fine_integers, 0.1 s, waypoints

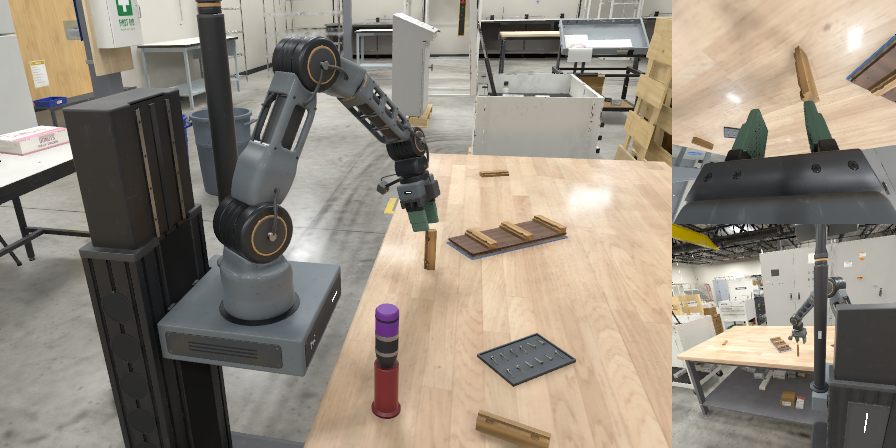R 355 318 137, 27 -10 -96, 31 95 -1, 47. Base. Camera 433 -851 616, -23 90 -38, 97 23 -3
35528,31836,13690,4495,28146,-873,4701,0,0,0

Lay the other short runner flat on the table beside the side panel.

35535,31656,13465,7177,30114,-460,4701,2,0,-1
